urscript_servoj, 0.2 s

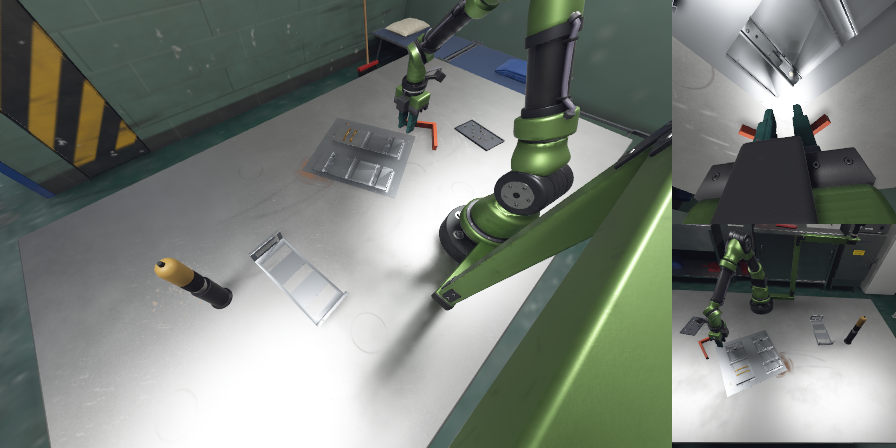R joints 10 29 -13 106 -16 52 -118, 383 -173 61, -2 -13 -99, 99 -10 -1, 26. Camera 31 455 531, 39 -35 -85, -66 -75 0
servoj([0.1766, 0.5118, -0.2235, 1.8431, -0.2708, 0.9008, -2.0562])
rq_move(184)

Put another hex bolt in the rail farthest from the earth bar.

servoj([0.0945, 0.5286, -0.3379, 1.8285, -0.3151, 0.9621, -1.7793])
